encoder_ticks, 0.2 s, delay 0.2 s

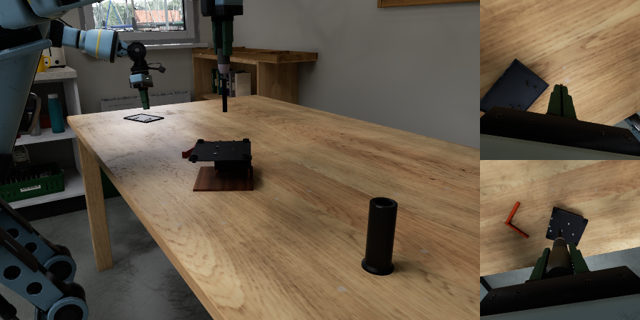R joints 128 47 -90 103 -78 99 56, 488 -238 307, 0 0 -100, 0 -100 0, 35. L joints 93 68 -84 84 -85 71 -23, 494 449 70, 2 -21 -98, -60 -78 16, 2. Torso joints 430. Base. Camera 50 -1098 356, 46 83 -31, 87 -49 -2
3504,2583,1030,3216,1161,3169,2690,35,3108,2822,1088,3009,1084,2860,1781,2,430,0,0,2048

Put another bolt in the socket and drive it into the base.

3505,2583,1030,3216,1162,3170,2690,0,3104,2818,1077,2905,998,2879,1780,0,430,0,0,2048
